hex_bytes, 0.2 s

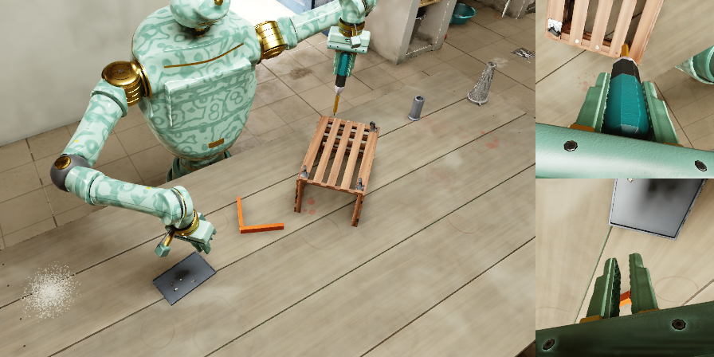R -164 939 654, 21 97 12, -91 15 39, 11. L 225 688 1109, -4 100 -3, -97 -3 23, 29. Base. Camera 1038, 0 72 70, 100 -1 0

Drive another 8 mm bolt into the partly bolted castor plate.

8DA86584F7BD8ADC1FE827447CE8C28467AB803FFD800800800
